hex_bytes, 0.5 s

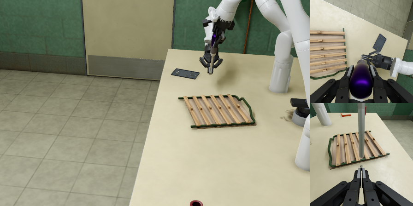R 316 769 1780, -10 56 -82, -99 0 12, 2. L 305 574 1678, -16 93 34, -12 -36 93, 36. Camera 884, 1 48 88, 100 -3 0

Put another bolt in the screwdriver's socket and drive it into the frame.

8037FA805800800800FFF7E47F3871800800800FFF
